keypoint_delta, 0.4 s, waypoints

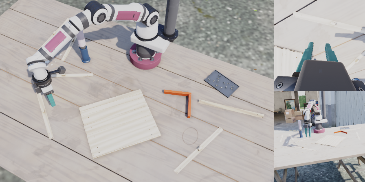R -367 969 597, -5 100 -2, -52 -1 86, 30. Camera 1091, 0 83 56, 100 0 0

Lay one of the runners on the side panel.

R433576516489499495499499501
